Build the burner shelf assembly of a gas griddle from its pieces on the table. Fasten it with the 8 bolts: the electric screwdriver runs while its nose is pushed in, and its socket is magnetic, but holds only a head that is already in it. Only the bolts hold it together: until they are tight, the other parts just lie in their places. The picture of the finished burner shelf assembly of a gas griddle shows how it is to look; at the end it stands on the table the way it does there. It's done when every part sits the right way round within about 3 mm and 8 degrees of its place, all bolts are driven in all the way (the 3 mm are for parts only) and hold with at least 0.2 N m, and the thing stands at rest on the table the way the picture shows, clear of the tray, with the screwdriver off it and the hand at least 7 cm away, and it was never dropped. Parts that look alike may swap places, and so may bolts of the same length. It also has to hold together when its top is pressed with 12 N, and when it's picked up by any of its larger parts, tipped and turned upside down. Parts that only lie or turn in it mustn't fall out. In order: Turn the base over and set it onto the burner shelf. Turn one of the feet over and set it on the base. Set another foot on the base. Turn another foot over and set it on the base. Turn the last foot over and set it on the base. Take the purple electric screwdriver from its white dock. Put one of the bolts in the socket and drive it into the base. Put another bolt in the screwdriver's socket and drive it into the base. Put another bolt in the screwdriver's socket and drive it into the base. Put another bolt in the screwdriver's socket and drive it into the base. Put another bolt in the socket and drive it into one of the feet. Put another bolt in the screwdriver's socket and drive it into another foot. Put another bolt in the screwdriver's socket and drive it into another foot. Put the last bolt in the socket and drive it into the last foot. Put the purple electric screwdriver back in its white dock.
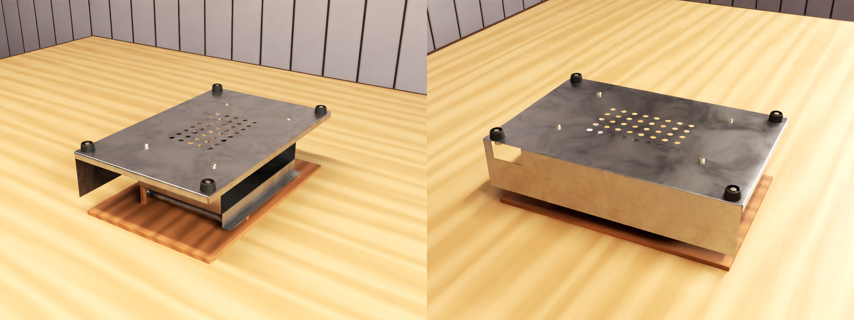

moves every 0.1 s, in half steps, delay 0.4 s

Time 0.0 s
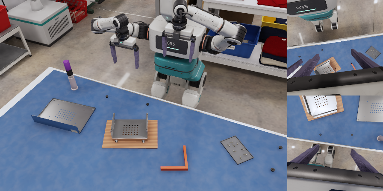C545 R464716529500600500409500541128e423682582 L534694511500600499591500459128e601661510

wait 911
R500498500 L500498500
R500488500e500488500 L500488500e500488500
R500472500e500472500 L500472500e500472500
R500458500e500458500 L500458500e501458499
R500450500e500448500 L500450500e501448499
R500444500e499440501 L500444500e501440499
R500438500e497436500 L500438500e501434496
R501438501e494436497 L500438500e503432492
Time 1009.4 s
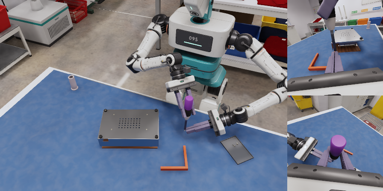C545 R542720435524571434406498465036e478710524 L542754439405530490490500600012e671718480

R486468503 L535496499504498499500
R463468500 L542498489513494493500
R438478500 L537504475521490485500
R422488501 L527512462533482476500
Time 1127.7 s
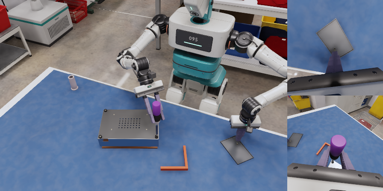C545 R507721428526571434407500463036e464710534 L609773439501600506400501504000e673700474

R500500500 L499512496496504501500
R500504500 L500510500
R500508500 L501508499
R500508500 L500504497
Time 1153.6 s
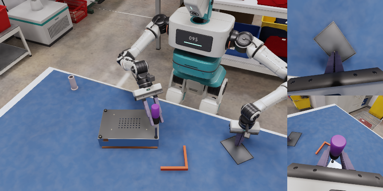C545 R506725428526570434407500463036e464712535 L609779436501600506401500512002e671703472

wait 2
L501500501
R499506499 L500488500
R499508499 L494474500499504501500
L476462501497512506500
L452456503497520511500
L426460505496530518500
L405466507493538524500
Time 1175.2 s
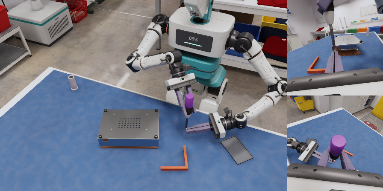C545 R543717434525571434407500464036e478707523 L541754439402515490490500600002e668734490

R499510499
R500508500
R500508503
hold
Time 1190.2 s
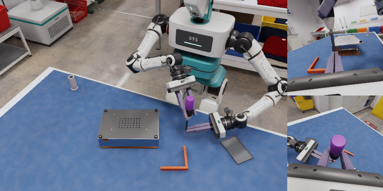C545 R544720434525570433407499464036e478709523 L542754440402515491490500600002e668734491

R499494501 L504500501
R497484503 L520500503
R494474508 L534500503
R481472524500498500500 L538498504
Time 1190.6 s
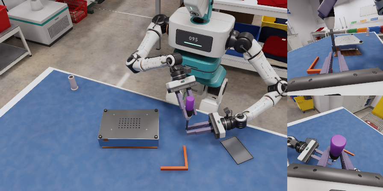C545 R544720434526571434407500464036e478709523 L541754440402515491490500600020e668734490

R463476539500496500500 L534496503
R447488555500492500500 L518498502
R440500565500490500500
R437508570500492500500
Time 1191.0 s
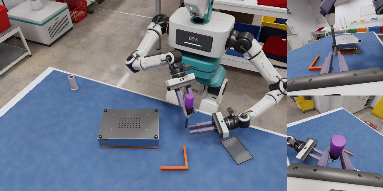C545 R543717436526571434407500464036e478708523 L547754440402515490490500600020e670733492

R437510570500492500500
R436508572500490500500
R433502572501490501500
R435498570501490501500e449498585
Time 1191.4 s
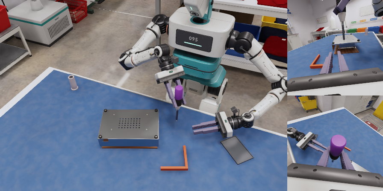C545 R531715448529570435409500459036e467710532 L550754440402515491490500600020e673732495

R440500565500492500500
R454510551501494499500
R473516532503496500500
R489516514
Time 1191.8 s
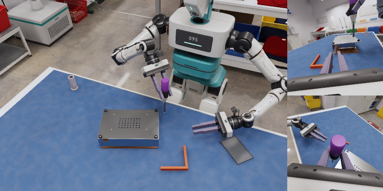C545 R517716464534570437412500453036e455714548 L550754440402515491490500600020e673732495

R497512506
R501508501
R501504501
R500502500
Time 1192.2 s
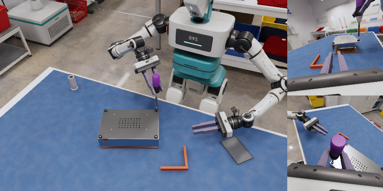C545 R508719473536570439414500449036e448715563 L550754440402515491490500600020e673732495

R500500500
hold
hold
hold
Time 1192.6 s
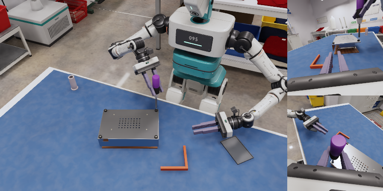C545 R508721473536571439414501449036e448716565 L550754440402515491490500600020e673732495

R500498500
hold
hold
hold
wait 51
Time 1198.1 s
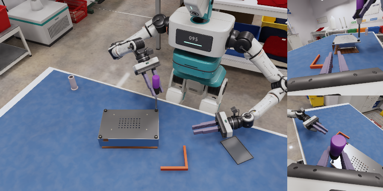C545 R508721473536571439414501449036e448716565 L550754440402515491490500600020e673732495

hold
hold
hold
hold
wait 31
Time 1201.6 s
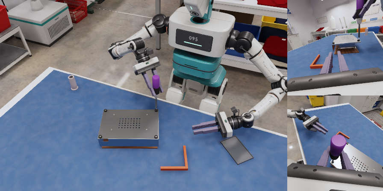C545 R508721473536571439414501449036e448716565 L550754440402515491490500600020e673732495

hold
hold
hold
hold
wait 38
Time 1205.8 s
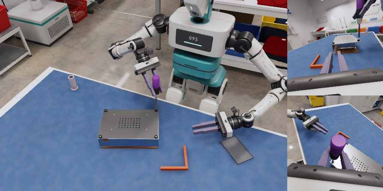C545 R508721473536571439414501449036e448716565 L550754440402515491490500600020e673732495

hold
hold
hold
hold
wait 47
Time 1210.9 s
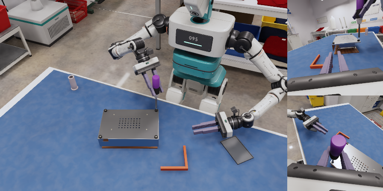C545 R508721473536571439414501449036e448716565 L550754440402515491490500600020e673732495

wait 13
R500500500
R499500499
R500500497
R500500497
R499504499
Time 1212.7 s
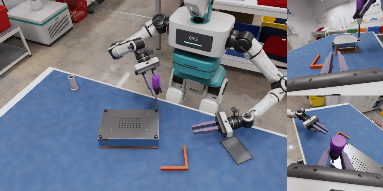C545 R508721473536571439414501449036e448716565 L550754440402515491490500600020e673732495

R499506501
R500508503
R501508501
hold
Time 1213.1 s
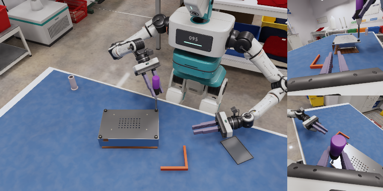C545 R508721473536571439414500449036e448716565 L550754440402515491490500600020e673732495

hold
hold
hold
hold
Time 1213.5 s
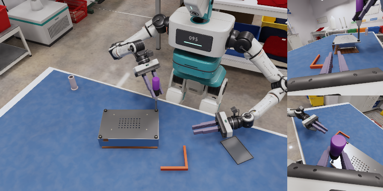C545 R508724473536571439414500449036e448717566 L550754440402515491490500600020e673732495

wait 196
R499502501
R497502500
R497502497
R500500497
R503500500
hold
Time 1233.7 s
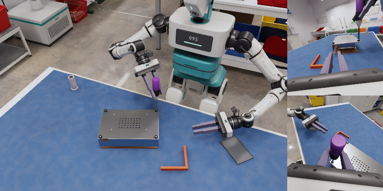C545 R508724473536571439414501449036e448717566 L550754440402515491490500600020e673732495

R503500503
R501502504
R499502504
R496502504
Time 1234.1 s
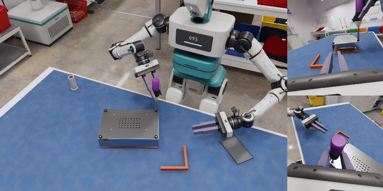C545 R508724472536571439414500449036e448718566 L550754440402515491490500600020e673732495

hold
R497502500500500500500
hold
R499502499
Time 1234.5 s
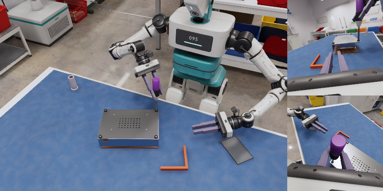C545 R508724473536570439414500449036e448718567 L550754440402515491490500600020e673732495

R500504497
R501502499
R503500500
R501502501
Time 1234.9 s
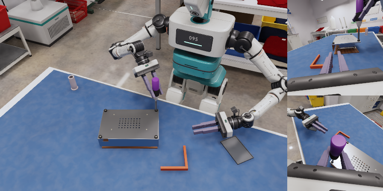C545 R508724473537570439414501449036e448718567 L550754440402515491490500600020e673732495

R500502503
hold
R499502501
R497504500
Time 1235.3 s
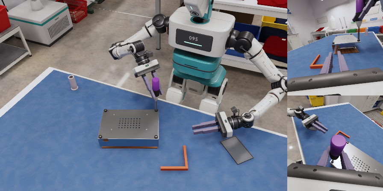C545 R508724473536570439414501449036e448718567 L550754440402515491490500600020e673732495

hold
R499504499
R501504499
R501504499
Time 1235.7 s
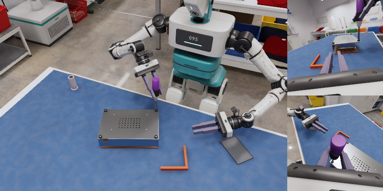C545 R508724473537570438414500449036e448718568 L550754440402515491490500600020e673732495

hold
hold
hold
hold
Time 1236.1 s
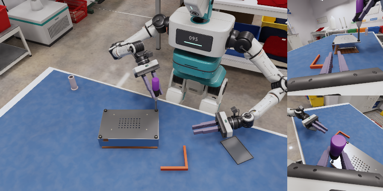C545 R508725473537570439414501449036e448718567 L550754440402515491490500600020e673732495

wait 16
R500504500
hold
R500506500
hold
R500506500
hold
R499506499
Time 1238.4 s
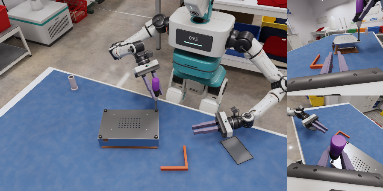C545 R508725473536570439414500449036e448718567 L550754440402515491490500600020e673732495

hold
hold
hold
hold
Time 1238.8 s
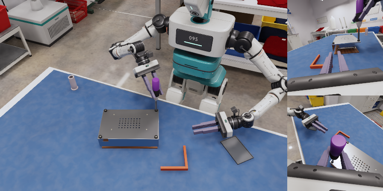C545 R508725473536570439414500449036e448718568 L550754440402515491490500600020e673732495

hold
R500504500
hold
hold
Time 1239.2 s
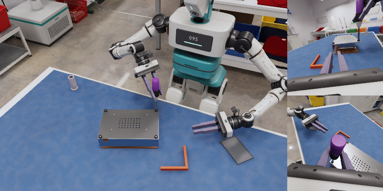C545 R508725473537570439414501449036e448718568 L550754440402515491490500600020e673732495

hold
hold
hold
hold
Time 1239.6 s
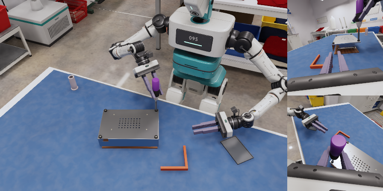C545 R508725473537570439414500449036e448718568 L550754440402515491490500600020e673732495

hold
hold
hold
hold
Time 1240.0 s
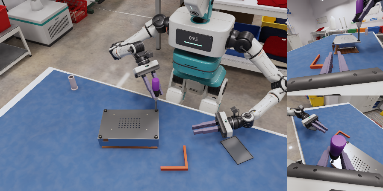C545 R508725473537570439414500449036e448718568 L550754440402515491490500600020e673732495

hold
hold
hold
hold
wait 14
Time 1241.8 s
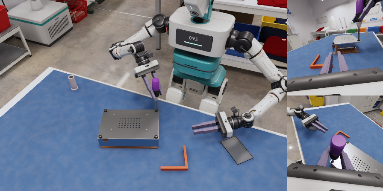C545 R508725473537570439414500449036e448718568 L550754440402515491490500600020e673732495

hold
hold
hold
hold
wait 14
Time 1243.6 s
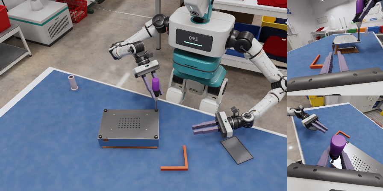C545 R508725473537570439414500449036e448718568 L550754440402515491490500600020e673732495

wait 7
L493498501499502499480
R499506499 L476496507499504496500
L456494512500508494500
R499506499 L432488517500514492500
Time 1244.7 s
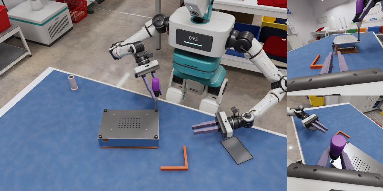C545 R508725473537570439414500449036e448718568 L550754440402515491490500600020e673732495

L418482519500516489500
R500506500 L414480521500512489500
R500506500 L415482525499510490500
L414484529500512492500
